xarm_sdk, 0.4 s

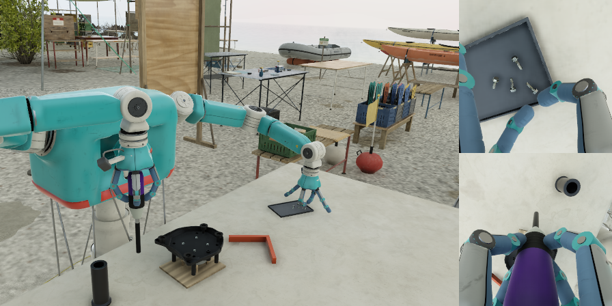R 399 -208 287, 2 0 -100, -80 60 -1, 28, tips 0 -22 120, 20 0 119, 0 19 119, -21 0 120. L 471 543 24, 0 -1 -100, 7 100 -1, 11, tips 0 12 111, 93 0 111, 0 -12 111, -93 0 111. Base. Camera 1049 -732 675, -57 76 -32, 79 61 5
right.set_servo_cartesian([399.3, -208.4, 287.0, -179.3, 0.8, -127.1])
right.set_gripper_position(187)
right.move_thumb(0.0, -22.1, 120.2)
right.move_index(20.4, 0.0, 119.3)
right.move_middle(0.0, 19.1, 119.2)
right.move_ring(-20.7, 0.0, 119.6)
left.set_servo_cartesian([470.7, 542.5, 24.2, -179.5, -0.2, 176.2])
left.set_gripper_position(72)
left.move_thumb(0.0, 12.4, 110.9)
left.move_index(93.3, 0.0, 111.1)
left.move_middle(0.0, -11.7, 110.8)
left.move_ring(-93.5, 0.0, 111.0)
base.move(0.0, 0.0, 0.0)

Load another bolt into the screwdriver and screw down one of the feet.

right.set_servo_cartesian([399.2, -208.3, 288.0, -179.1, 0.8, -127.1])
right.set_gripper_position(86)
right.move_thumb(-1.0, 1.2, 106.9)
right.move_index(-13.6, -1.0, 93.4)
right.move_middle(-4.0, -12.7, 94.5)
right.move_ring(15.3, 0.0, 91.6)
left.set_servo_cartesian([463.4, 543.1, 3.0, -179.7, 0.2, 175.5])
left.set_gripper_position(74)
left.move_thumb(0.0, 12.5, 110.9)
left.move_index(96.6, 0.0, 108.0)
left.move_middle(0.0, -12.0, 111.0)
left.move_ring(-96.6, 0.0, 107.9)
